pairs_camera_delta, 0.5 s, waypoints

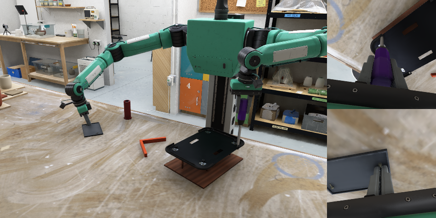R -414 78 1467, 24 86 45, -36 -36 86, 2. L 313 4 1050, -1 91 42, -100 -3 4, 29. Base. Camera 650, 1 -92 -38

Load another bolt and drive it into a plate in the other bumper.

R: position x=+0 y=+1 z=+1 rotation rx=+0.0 ry=-0.1 rz=+0.0 grip=+1 | L: position x=+0 y=+0 z=+1 grip=-29 | base forward=+0 left=+0 turn_left=+0.0
